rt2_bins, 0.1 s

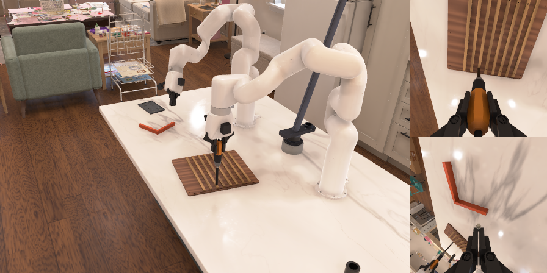R 396 -512 877, 31 48 -82, -78 -35 -51, 2. L 474 113 958, 1 0 -100, -100 0 -1, 27. Camera 1141 1253 1740, -41 -77 -49, -89 46 2

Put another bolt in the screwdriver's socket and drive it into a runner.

0 126 132 128 127 121 137 255 128 128 128 128 128 128 252
